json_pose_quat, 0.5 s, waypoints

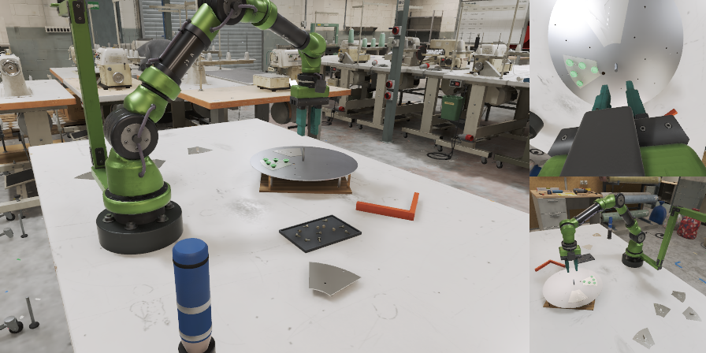R 493 73 145, 0 0 -100, 98 -20 0, 30. Camera -172 -743 401, 51 79 -35, 84 -54 1
{"arm": {"position": [0.493, 0.073, 0.145], "rotation": [0.001, -0.774, -0.634, 0.001], "gripper": 0.030}}

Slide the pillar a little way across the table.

{"arm": {"position": [0.505, 0.087, 0.119], "rotation": [0.001, -0.711, -0.703, -0.001]}}
